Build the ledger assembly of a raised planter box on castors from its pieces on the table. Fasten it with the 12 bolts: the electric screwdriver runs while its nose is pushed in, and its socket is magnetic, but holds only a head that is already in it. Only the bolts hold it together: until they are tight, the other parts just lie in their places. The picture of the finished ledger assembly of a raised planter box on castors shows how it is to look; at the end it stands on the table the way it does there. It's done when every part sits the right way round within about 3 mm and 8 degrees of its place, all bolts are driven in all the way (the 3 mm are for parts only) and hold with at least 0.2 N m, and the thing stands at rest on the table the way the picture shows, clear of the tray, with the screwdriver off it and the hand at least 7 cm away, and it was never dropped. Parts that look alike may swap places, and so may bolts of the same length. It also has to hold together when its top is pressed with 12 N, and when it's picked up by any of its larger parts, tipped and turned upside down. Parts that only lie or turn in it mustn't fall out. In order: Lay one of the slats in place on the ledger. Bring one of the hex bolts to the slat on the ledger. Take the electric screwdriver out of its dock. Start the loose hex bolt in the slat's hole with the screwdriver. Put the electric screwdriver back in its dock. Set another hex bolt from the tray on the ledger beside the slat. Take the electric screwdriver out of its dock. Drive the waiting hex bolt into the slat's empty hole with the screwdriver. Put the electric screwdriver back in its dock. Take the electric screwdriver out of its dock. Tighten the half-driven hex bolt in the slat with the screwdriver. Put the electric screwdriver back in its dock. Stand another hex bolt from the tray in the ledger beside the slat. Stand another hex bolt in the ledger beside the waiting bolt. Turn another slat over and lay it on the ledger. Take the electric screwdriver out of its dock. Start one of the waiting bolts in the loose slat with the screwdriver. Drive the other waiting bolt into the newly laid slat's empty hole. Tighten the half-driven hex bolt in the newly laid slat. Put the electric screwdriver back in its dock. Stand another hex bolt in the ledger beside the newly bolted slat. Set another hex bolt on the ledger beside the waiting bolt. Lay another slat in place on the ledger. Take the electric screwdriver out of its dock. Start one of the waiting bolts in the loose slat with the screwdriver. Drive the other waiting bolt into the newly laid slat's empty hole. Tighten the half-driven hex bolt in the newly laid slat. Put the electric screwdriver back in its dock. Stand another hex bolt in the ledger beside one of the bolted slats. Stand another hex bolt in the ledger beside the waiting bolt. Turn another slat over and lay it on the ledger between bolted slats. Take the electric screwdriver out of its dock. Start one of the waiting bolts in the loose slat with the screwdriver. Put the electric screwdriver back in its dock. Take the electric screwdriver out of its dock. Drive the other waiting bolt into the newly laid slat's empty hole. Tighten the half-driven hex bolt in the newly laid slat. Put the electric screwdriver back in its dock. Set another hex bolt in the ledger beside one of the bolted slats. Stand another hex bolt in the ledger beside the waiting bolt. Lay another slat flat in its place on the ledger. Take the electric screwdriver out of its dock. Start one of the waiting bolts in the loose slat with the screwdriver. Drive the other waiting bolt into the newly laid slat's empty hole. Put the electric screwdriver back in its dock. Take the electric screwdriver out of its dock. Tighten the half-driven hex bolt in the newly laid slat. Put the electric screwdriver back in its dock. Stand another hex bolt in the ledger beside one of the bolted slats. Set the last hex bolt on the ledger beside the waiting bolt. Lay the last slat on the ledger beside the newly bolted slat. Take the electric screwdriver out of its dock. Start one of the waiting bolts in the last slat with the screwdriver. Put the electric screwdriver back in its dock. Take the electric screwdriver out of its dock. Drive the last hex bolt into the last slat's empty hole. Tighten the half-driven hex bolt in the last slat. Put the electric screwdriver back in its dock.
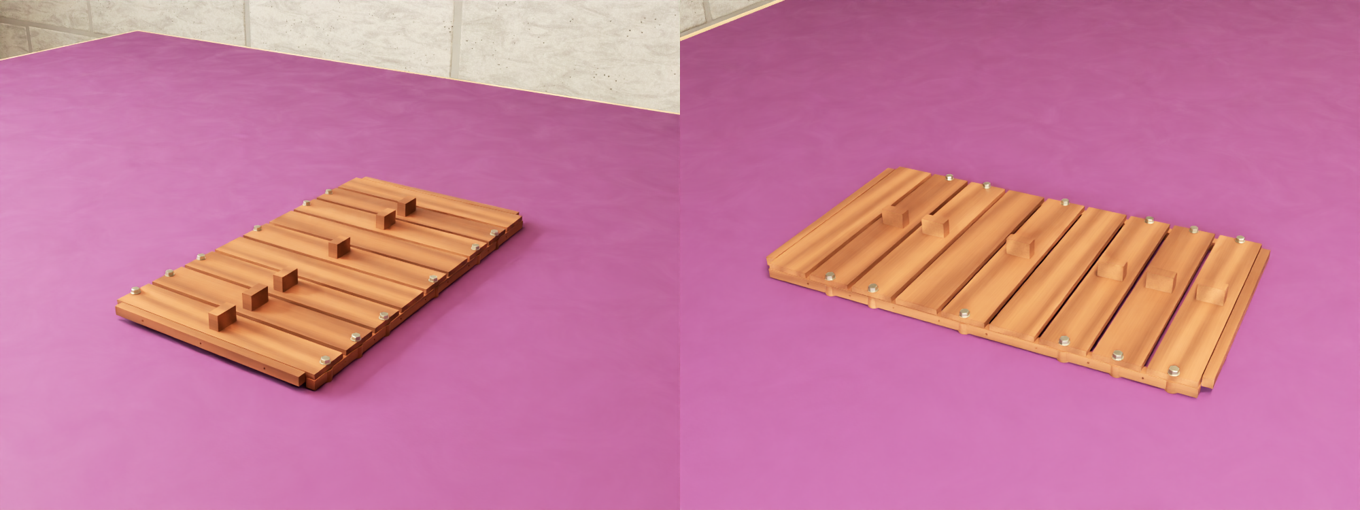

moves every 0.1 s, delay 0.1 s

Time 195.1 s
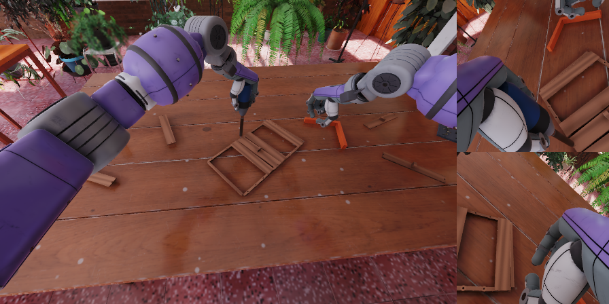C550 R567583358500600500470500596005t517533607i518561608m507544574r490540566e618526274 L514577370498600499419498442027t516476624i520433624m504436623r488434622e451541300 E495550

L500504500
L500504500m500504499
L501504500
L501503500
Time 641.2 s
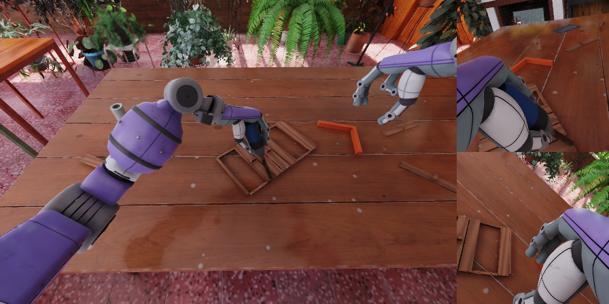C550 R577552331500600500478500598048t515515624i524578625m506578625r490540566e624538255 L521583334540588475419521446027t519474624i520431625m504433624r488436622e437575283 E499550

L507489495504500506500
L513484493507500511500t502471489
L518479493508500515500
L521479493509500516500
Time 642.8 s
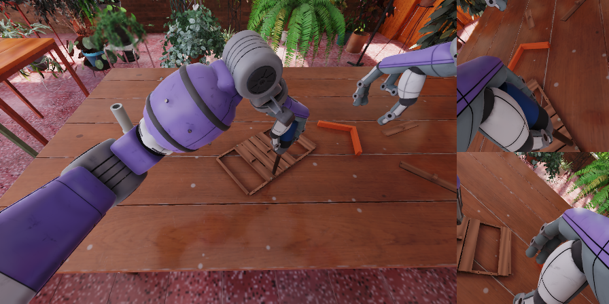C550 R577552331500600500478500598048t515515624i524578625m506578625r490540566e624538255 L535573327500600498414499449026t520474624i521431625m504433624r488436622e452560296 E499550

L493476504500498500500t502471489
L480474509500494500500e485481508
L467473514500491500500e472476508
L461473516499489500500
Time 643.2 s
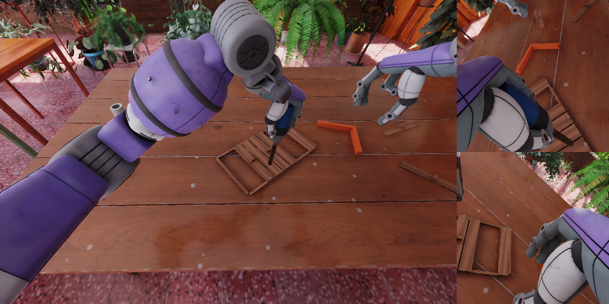C550 R577552331500600500478500598048t515515624i524578625m506578625r490540566e624538255 L531565329500600498416499445026t521474624i521431625m504433624r488436622e450555299 E499550

L460475517499488500500
L460477517500488501500t502471489
L458481518500488501500
L456486519500487500500
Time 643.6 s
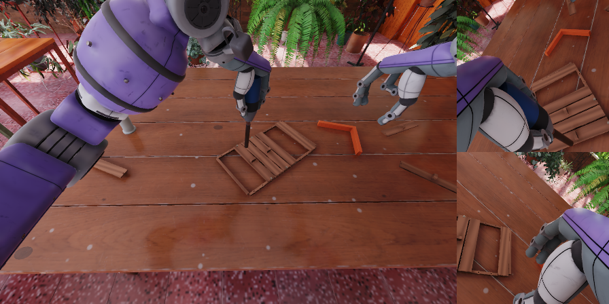C550 R577552331500600500478500598048t515515624i524578625m506578625r490540566e624538255 L514555336500600498427498432026t521474624i521431625m504434624r488436622e438548300 E499550

L454492520500487500500
L453497521500487501500
L452499521499487501500e473495491
L454499520499487500500
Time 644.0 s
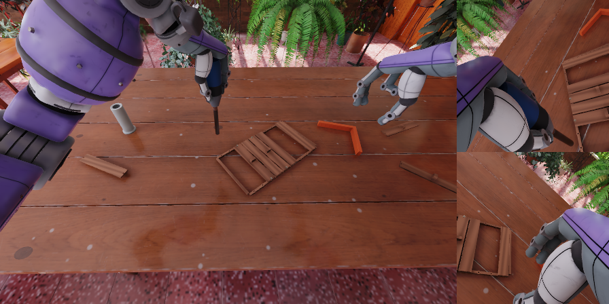C550 R577552331500600500478500598048t515515624i524578625m506578625r490540566e624538255 L492551346500600497443498418026t521474624i521431625m504434624r488436622e427546297 E499550

L453499520500486500500
L453500519500486501500
L453501519500487501500
L455501519501487500500
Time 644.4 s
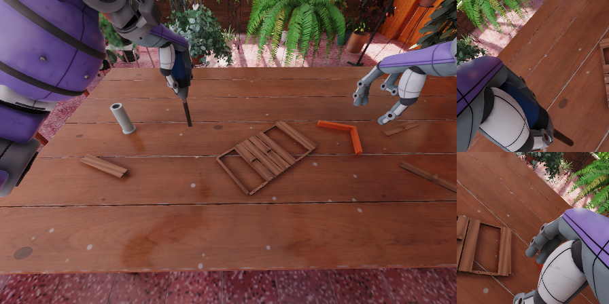C550 R577552331500600500478500598048t515515624i524578625m506578625r490540566e624538255 L472551354501600497461497408026t521474624i521431625m504434624r488436622e418545293 E499550

L456501519501487500500
L455500519500487501500
L454499519500487501500
L455499520500487500500
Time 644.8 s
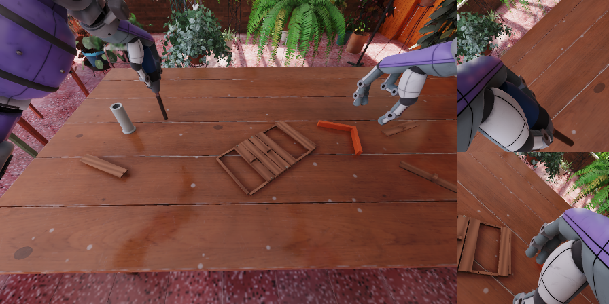C550 R577552331500600500478500598048t515515624i524578625m506578625r490540566e624538255 L452552362501600497479497402026t521474624i521431625m504434624r488436622e411543289 E499550

L455499520500487500500
L457498520500487501500
L456496520501486501500
L456495519501487501500
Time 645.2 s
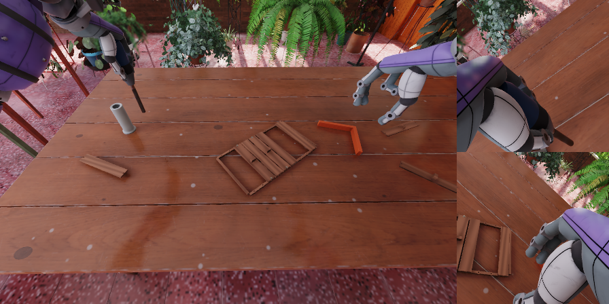C550 R577552331500600500478500598048t515515624i524578625m506578625r490540566e624538255 L433552371502600496499496400026t521474624i521431625m504434624r488436622e409540288 E499550

L455494518500487501500
L457492519500487500500
L462492517501489500500
L472494513501492501500
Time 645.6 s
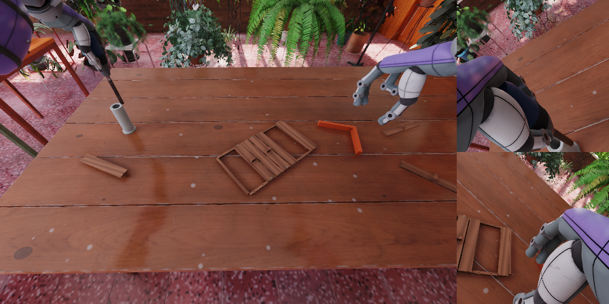C550 R577552331500600500478500598048t515515624i524578625m506578625r490540566e624538255 L414550379503600496518496402026t521473624i521431625m504434624r488436622e410534290 E499550

L482496508501494501500
L492498504
hold
hold
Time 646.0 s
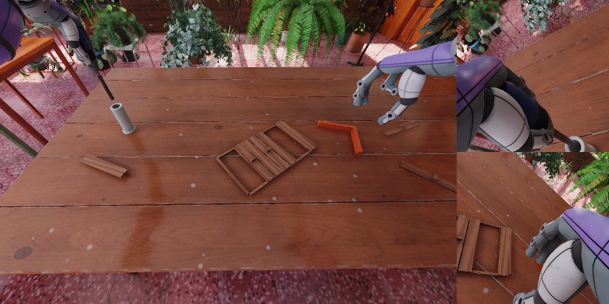C550 R577552331500600500478500598048t515515624i524578625m506578625r490540566e624538255 L407549382502600497525497403026t521473624i521431625m504434624r488436622e412530292 E499550

hold
hold
L500500500
L500502500
L500504500
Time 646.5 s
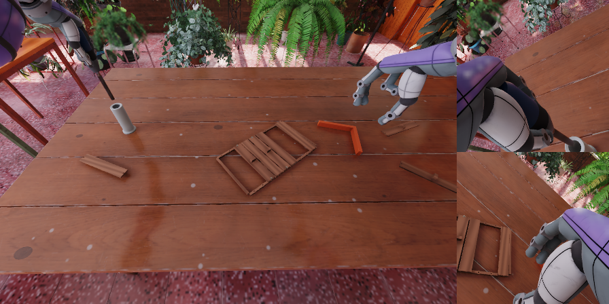C550 R577552331500600500478500598048t515515624i524578625m506578625r490540566e624538255 L407549382502600497525497403026t521473624i521431625m504434624r488436622e412530292 E499550

L500504499
L500503499
L500503499
L499504500
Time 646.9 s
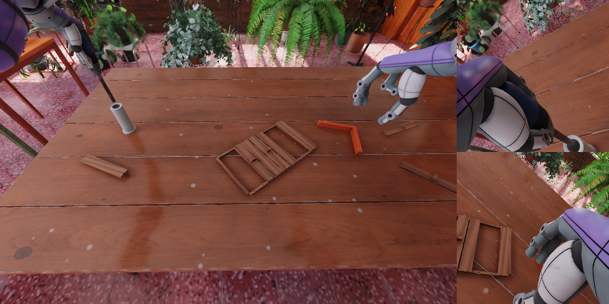C550 R577552331500600500478500598048t515515624i524578625m506578625r490540566e624538255 L407551382502600498525497403026t521473624i521431625m504434624r488436622e411532291 E499550

L499505500
L500505500
L500504499
L500503499
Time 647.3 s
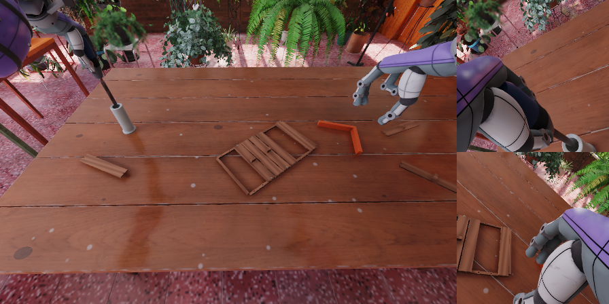C550 R577552331500600500478500598048t515515624i524578625m506578625r490540566e624538255 L407554382502600497525497403026t521473624i521431625m504434624r488436622e411533291 E499550

L500503500
L500504500
L500504500
L500504500
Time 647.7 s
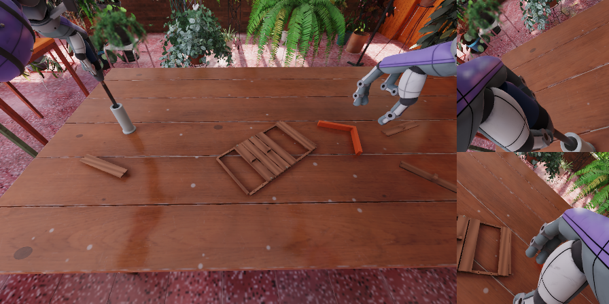C550 R577552331500600500478500598048t515515624i524578625m506578625r490540566e624538255 L407555382502600497525497403026t521473624i521431625m504434624r488436622e410535290 E499550

L500504500
L500503500
hold
hold
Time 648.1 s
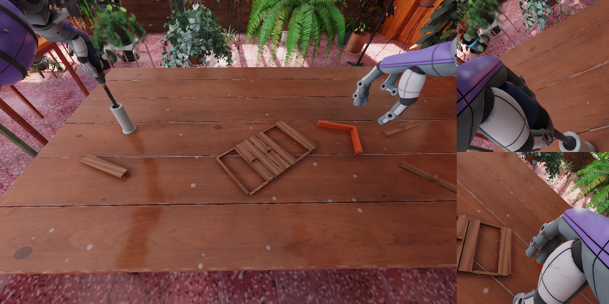C550 R577552331500600500478500598048t515515624i524578625m506578625r490540566e624538255 L407558382502600498525497403026t521473624i521431625m504434624r488436622e410536290 E499550

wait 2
L500501499
L500508499
L499516500
L500522500
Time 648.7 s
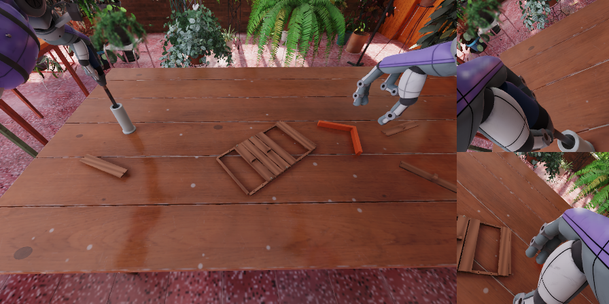C550 R577552331500600500478500598048t515515624i524578625m506578625r490540566e624538255 L406560382502600497525497403026t521473624i521431625m504434624r488436622e410537290 E499550

L501523500
L501523500
L501522500
L501519500
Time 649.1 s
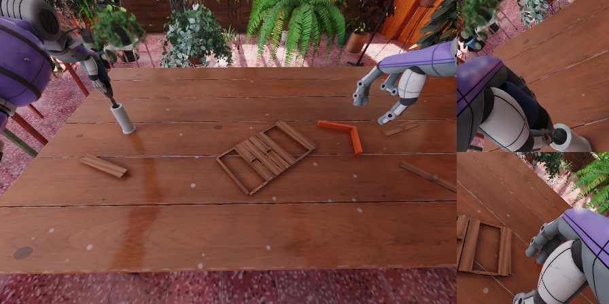C550 R577552331500600500478500598048t515515624i524578625m506578625r490540566e624538255 L407571382502600497525497403026t521473624i521431625m504434624r488436622e410542288 E499550

L500515500
hold
L500501500
hold
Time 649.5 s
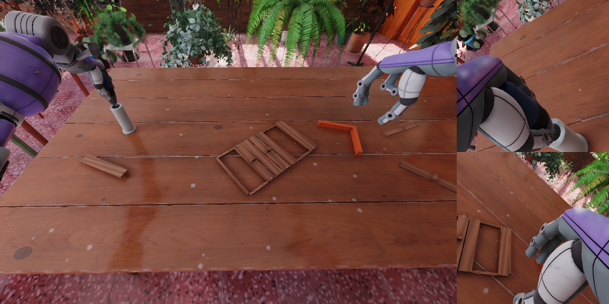C550 R577552331500600500478500598048t515515624i524578625m506578625r490540566e624538255 L407576382502600497525497403026t521473624i521431625m504434624r488436622e410545287 E499550

hold
L500499499499500500500
L500501499
L501503499
L501504499
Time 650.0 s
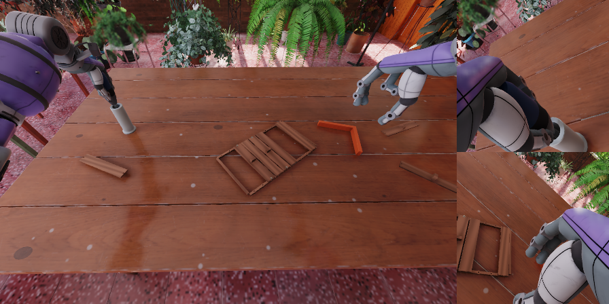C550 R577552331500600500478500598048t515515624i524578625m506578625r490540566e624538255 L407576382502600497525496403026t521473624i521431625m504434624r488436622e410545287 E499550

L500504500
L499505500
L500506499
L500505499
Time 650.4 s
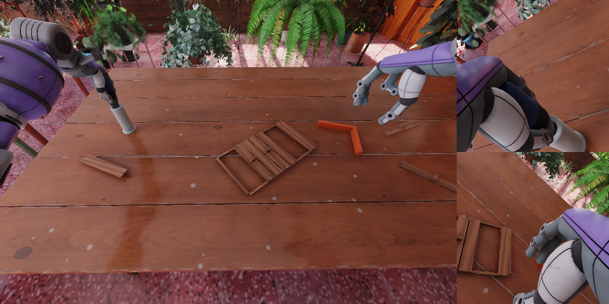C550 R577552331500600500478500598048t515515624i524578625m506578625r490540566e624538255 L407579382502600496525496403026t521473624i521431625m504434624r488436622e410546287 E499550

L500504500
L500504500
L500505500
L499504500i499519494m501505498
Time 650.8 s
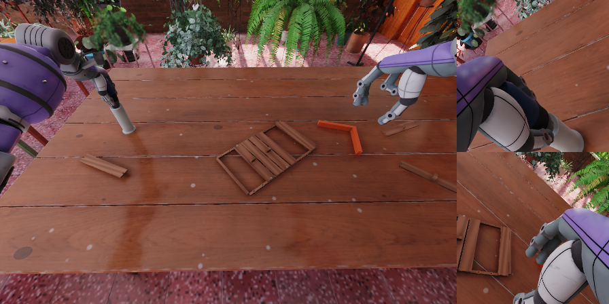C550 R577552331500600500478500598048t515515624i524578625m506578625r490540566e624538255 L407581382502600497525496403026t522474624i521431625m504434624r488436622e410548287 E499550

L499498500t500471489
hold
hold
hold
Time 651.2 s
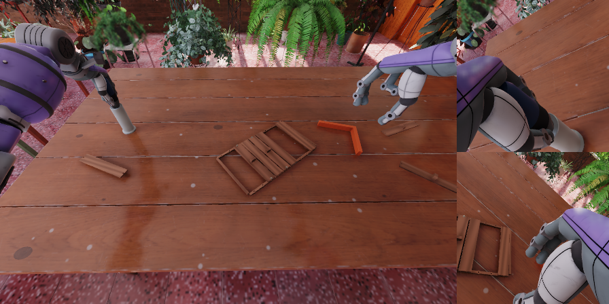C550 R577552331500600500478500598048t515515624i524578625m506578625r490540566e624538255 L407581382502600497525496403026t522474624i521431625m504434624r488436622e410547287 E499550

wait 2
L499500500t499479494i499514496m500503499
Lt500494499i500504499m500501500
Lt500501500i500499500m500499500r500499500
Lt500501500i500499500m500498500r500498500
Lt500501500i500498500m500498500r500497500
Lt500501500i500498500m500497500r500497500
L500500499501500500500t498506500i500494500m500494501r500492500
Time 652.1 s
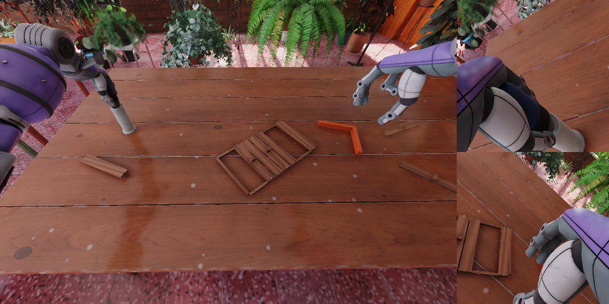C550 R577552331500600500478500598048t515515624i524578625m506578625r490540566e624538255 L407581382502600497525496403031t523477624i521429626m504432624r488434622e410547287 E499550

Lt495511500i500491500m500489501r500488500
Lt494509500i500494500m500492501r500489500
Lt495504500i500497500m500495500r500494500
hold
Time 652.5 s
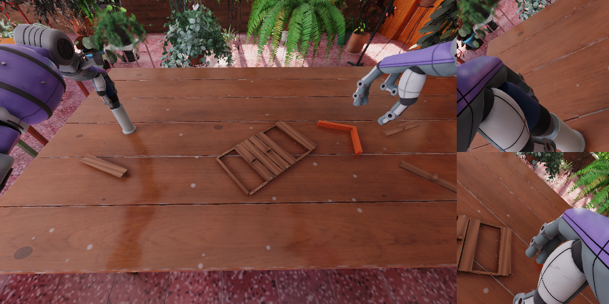C550 R577552331500600500478500598048t515515624i524578625m506578625r490540566e624538255 L406581381502600498525497403049t518486625i521421626m504422625r488422622e409548286 E499550

Lt498499500m500499500
Lt499502500i500497500m500497500r500497500
Lt499504500i500496500m500496500r500496500
Lm500496500
Lt500502500r500498500
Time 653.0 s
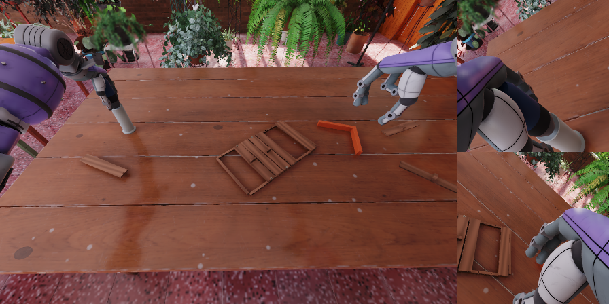C550 R577552331500600500478500598048t515515624i524578625m506578625r490540566e624538255 L406581381502600498525497403056t515489624i521418626m504418625r488417622e410548286 E499550

L500498500
L500490500
L500480501
L499468501
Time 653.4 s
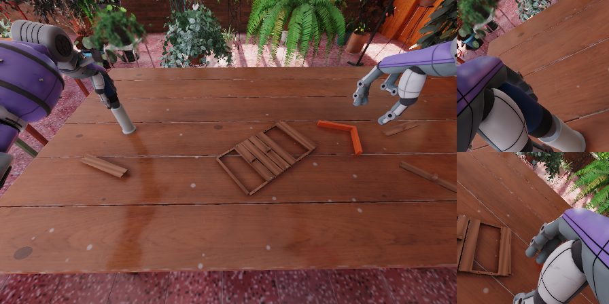C550 R577552331500600500478500598048t515515624i524578625m506578625r490540566e624538255 L407578381502600498525497403058t515490624i521417626m504417625r488416622e410547286 E499550

L499461501
L499459501
L500463501
L501469501
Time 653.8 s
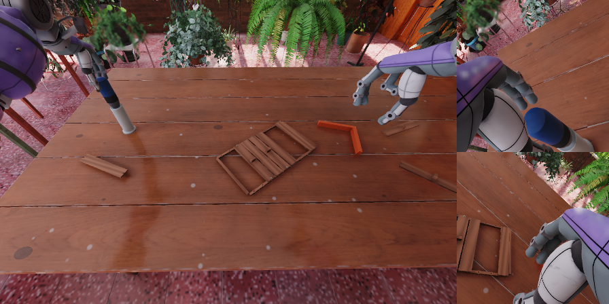C550 R577552331500600500478500598048t515515624i524578625m506578625r490540566e624538255 L406562382502600498525497403058t515490624i521417626m504417625r488416622e410540289 E499550

L501479500
L500490500
L500497500
hold
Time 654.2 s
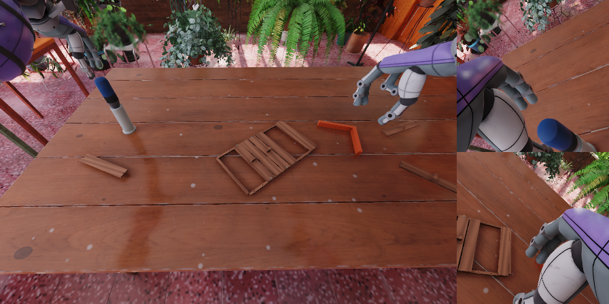C550 R577552331500600500478500598048t515515624i524578625m506578625r490540566e624538255 L406555382502600498525497403058t515490624i521417626m504417625r488416622e411535291 E499550

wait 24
Lt500501500i499498500m500501500
Lt500506501i498492501m500513495r500507498
Lt500514500i496484500m501529480r500525488
Lt500519499i495483499m502534462r502541466
Lt500516498i496486497m502525461r503534453
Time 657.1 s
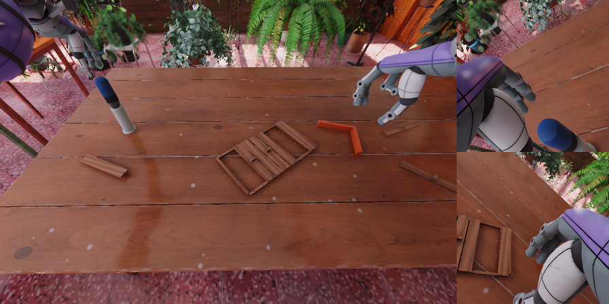C550 R577552331500600500478500598048t515515624i524578625m506578625r490540566e624538255 L406555382502600498525497403061t515496625i519408626m504432618r487427618e411535291 E499550

Li498493498m501511472r502517462
hold
Lm500501494r500501493
Lm500500497r500499496
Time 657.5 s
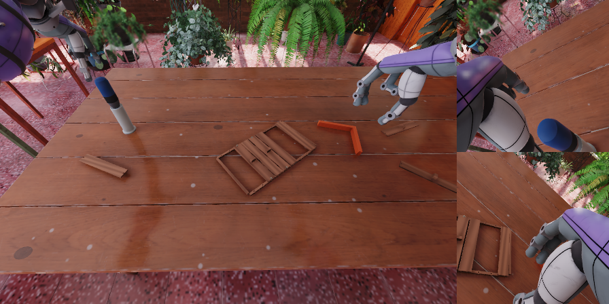C550 R577552331500600500478500598048t515515624i524578625m506578625r490540566e624538255 L406555382502600498525497403071t515512623i515394624m506457577r490460571e411535291 E499550

Lr500499497
L503503496500498501500t500495501i500506501
L509508489500495501500t500489501i500511501
L515513480500491501500t500488501i500512501
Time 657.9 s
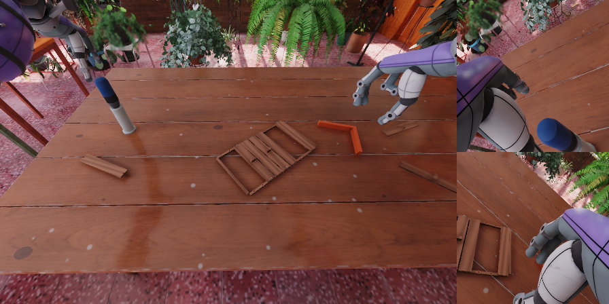C550 R577552331500600500478500598048t515515624i524578625m506578625r490540566e624538255 L407555381501600498526497403070t515511623i515396624m506457574r490460567e411536290 E499550

L520517474501487501500t500489499i500512495
L523520471501486501500t500490494i500514487
L525523470501485501500t500488486i500513483e492521485
L526529469499484501500t500489484i501518488
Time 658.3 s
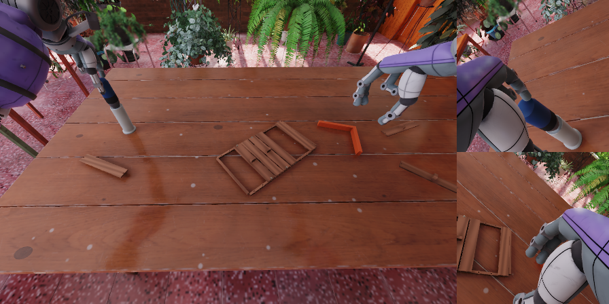C550 R577552331500600500478500598048t515515624i524578625m506578625r490540566e624538255 L415561372500600501542501409048t515495623i515407619m506457574r490460566e406546284 E499550

L527533471498483501500t501491488i503517495
L525529479499483501500t501489494i501512500
L525527484500483501500t501490498i501512500
L524526492501483501500t501489499i501510500
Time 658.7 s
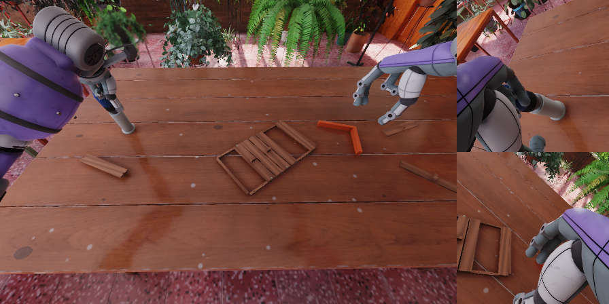C550 R577552331500600500478500598048t515515624i524578625m506578625r490540566e624538255 L425571361497600502560503420026t516483608i517427607m506457574r490460566e407554280 E499550

L524526498501482501500i501505500
L521525506500482501500t501495500i501503500
L521526512500483502500i500501500
L518524515501484502500t500500498i501507497m500500499r500500498
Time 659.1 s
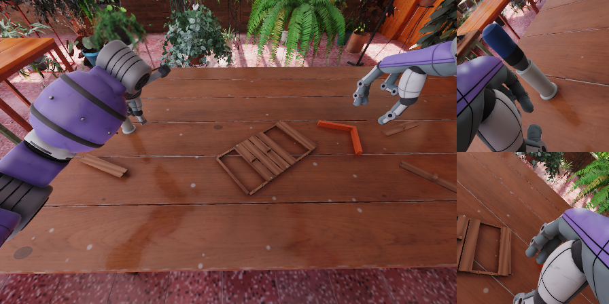C550 R577552331500600500478500598048t515515624i524578625m506578625r490540566e624538255 L436583359496600502581505441008t517470606i518438608m506457574r490460566e417561284 E499550

L517522516502484502500t501491495i502514493m500500497r500500497
L514518514502486502500t501485492i503516490r500500497
L511514511501490501500t501489496i502509496m500500497r500500497
L506508507501494501500t499504503i498489506m500500502r500500502
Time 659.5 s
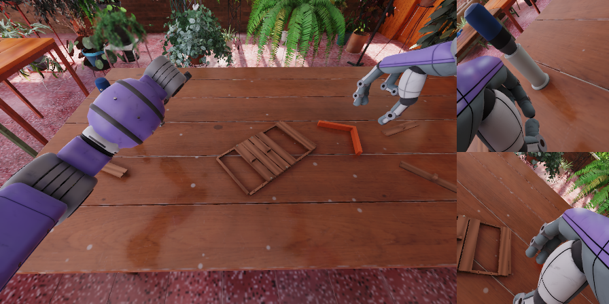C550 R577552331500600500478500598048t515515624i524578625m506578625r490540566e624538255 L442592365493600503591508459000t518465603i520448603m506457572r490460564e432563291 E499550

L502503502m500500504r500500503
Lt499506504
Lt500503502
hold
